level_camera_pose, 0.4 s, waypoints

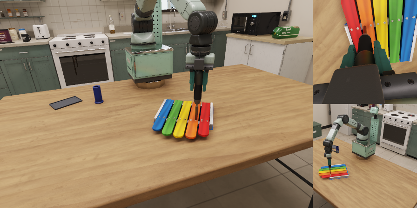R 148 257 672, 0 100 0, -96 0 27, 34. Camera 431, -2 43 90, 100 4 0
R537564418500600500404500527034

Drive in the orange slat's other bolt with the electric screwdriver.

R537566418500600500404500527024
